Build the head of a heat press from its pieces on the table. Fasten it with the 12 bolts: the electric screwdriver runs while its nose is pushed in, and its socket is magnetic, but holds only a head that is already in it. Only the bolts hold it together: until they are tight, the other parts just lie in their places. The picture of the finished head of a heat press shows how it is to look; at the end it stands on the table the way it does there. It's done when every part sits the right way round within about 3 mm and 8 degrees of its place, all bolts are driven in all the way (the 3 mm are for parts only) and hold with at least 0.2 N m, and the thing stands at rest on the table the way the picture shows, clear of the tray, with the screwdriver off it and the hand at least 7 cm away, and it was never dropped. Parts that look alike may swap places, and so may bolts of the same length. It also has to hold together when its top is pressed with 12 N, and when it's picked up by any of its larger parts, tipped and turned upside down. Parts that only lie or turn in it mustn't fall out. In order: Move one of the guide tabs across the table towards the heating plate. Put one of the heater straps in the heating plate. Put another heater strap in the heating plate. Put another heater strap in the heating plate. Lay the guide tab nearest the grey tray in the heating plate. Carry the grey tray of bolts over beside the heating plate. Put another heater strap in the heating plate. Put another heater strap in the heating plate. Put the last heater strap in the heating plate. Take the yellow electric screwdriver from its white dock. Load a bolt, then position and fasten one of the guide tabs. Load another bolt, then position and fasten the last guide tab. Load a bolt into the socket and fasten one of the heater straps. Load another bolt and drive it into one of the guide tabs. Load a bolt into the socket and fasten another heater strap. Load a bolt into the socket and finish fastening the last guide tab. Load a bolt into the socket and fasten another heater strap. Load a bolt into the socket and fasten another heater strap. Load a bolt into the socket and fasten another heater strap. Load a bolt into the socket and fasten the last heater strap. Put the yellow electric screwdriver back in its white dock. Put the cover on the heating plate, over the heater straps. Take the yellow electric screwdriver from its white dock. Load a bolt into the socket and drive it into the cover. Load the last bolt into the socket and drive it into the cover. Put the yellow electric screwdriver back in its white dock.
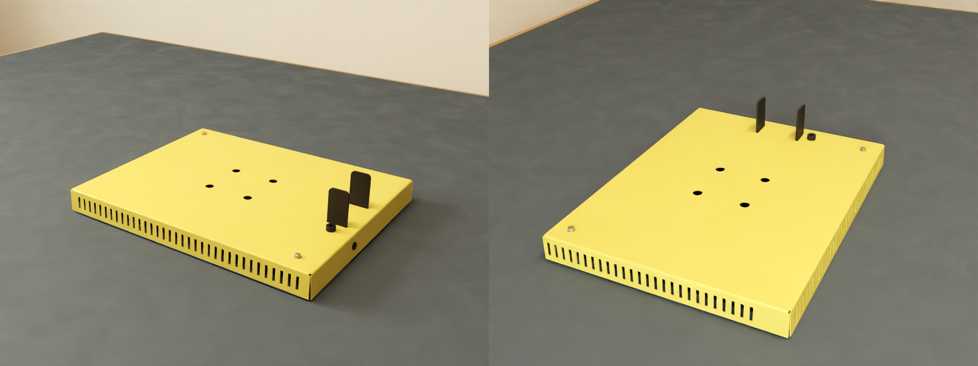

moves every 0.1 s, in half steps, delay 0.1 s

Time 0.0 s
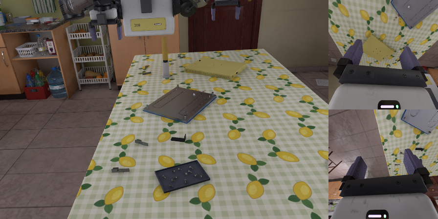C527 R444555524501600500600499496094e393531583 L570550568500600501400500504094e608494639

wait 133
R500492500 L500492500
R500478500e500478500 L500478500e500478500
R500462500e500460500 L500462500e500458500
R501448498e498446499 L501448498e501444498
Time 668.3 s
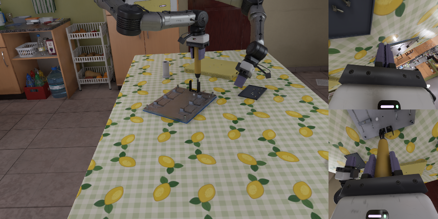C527 R538593565501600501424500565031e468538524 L584625549451582472460450423002e616542630

L466478475440578483500
L466480479439576482500
R496508502 L465482477439576482500e487524494
L466484475437574481500
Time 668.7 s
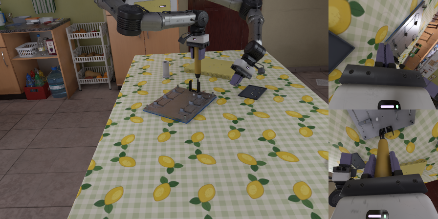C527 R538593565501600501424500565031e468538524 L577620543443575468423437491002e614548630

R499508502 L467482473434572478500
L467484478432568477500
R499508502 L467482478432566477500
L470484480438560479500e485522491
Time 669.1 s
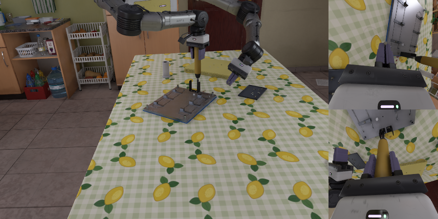C527 R538593565501600501424500565031e468538524 L571617538437570465425457550002e611554629

L475486480448550482500
L481488486459536487500
L488492493473522491500
L492496498484512495500
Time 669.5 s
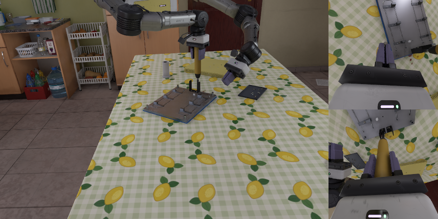C527 R538593565501600501424500565031e468538524 L565613533432564463448495585002e608558628

L497498498492506498500
hold
hold
hold
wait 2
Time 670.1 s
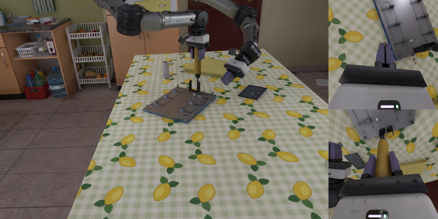C527 R538593565500600501424500565031e468538524 L565613533432563462452500587002e608559628

hold
hold
hold
hold
hold
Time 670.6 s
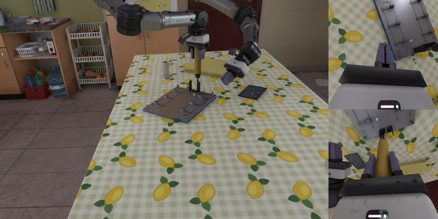C527 R538593565500600501424500565031e468538524 L565613533432563462452500587002e608559628

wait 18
R499504502
R499498502
R499482502
R497466501
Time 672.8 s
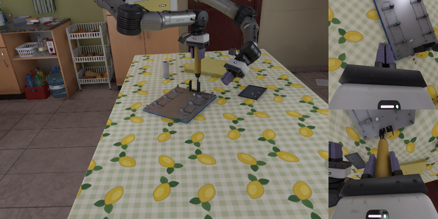C527 R538593565500600501424500565031e468537524 L565613533432563462451500587002e608559628

R498448499
R502438497
R504440498
R502452497
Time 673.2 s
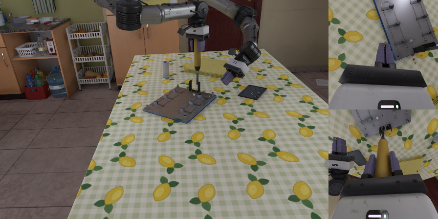C527 R538582564500600501424499565031e468533523 L565613533432563462451500587002e608559628

R509464489
R517470475
R528468461
R538464448
